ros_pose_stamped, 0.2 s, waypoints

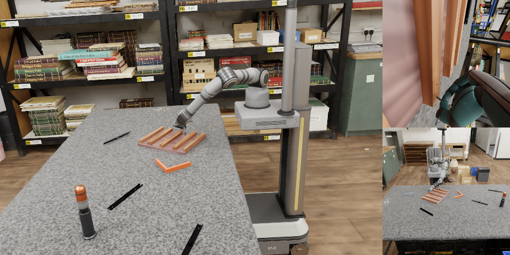R 493 -55 40, -38 -67 -64, 87 -50 0, 0, tips 15 33 90, 16 44 92, 6 37 58. Base. Camera 408 1757 743, 2 -93 -36, -100 0 -6
pose: {position: {x: 0.4931, y: -0.0548, z: 0.0402}, orientation: {x: 0.783, y: 0.455, z: -0.367, w: 0.211}}
gripper: {position: 0.0000}
thumb: {thumb_x: 0.0146, thumb_y: 0.0327, thumb_z: 0.0902}
index: {index_x: 0.0159, index_y: 0.0436, index_z: 0.0915}
middle: {middle_x: 0.0056, middle_y: 0.0369, middle_z: 0.0577}
base: {forward: 0.0000, left: 0.0000, turn_left: 0.000}

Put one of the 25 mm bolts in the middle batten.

pose: {position: {x: 0.4939, y: -0.0552, z: 0.0460}, orientation: {x: 0.783, y: 0.455, z: -0.366, w: 0.212}}
thumb: {thumb_x: 0.0152, thumb_y: 0.0341, thumb_z: 0.0894}
index: {index_x: 0.0159, index_y: 0.0420, index_z: 0.0905}
middle: {middle_x: 0.0056, middle_y: 0.0369, middle_z: 0.0576}
base: {forward: 0.0000, left: -0.0002, turn_left: 0.000}
